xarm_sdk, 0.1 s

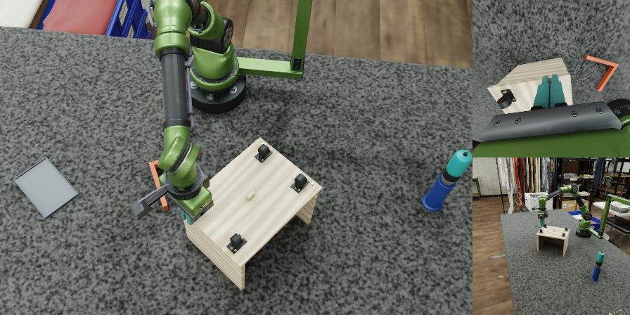R 474 32 189, 0 0 -100, -60 -80 0, 6. Camera 894 192 1108, -52 -8 -85, -13 99 -1
arm.set_servo_cartesian([473.7, 31.8, 189.3, 179.9, 0.2, -37.2])
arm.set_gripper_position(54)

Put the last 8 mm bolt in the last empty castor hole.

arm.set_servo_cartesian([473.7, 30.9, 186.8, 179.9, 0.2, -37.2])
arm.set_gripper_position(0)
